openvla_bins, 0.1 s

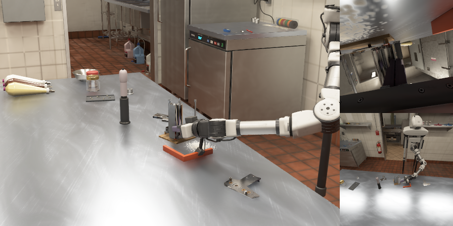R 25 60 1756, -64 3 77, -75 20 -63, 0. Base. Camera 648, -1 -95 -30

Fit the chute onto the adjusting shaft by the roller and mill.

128 128 129 128 128 128 0 128 128 128
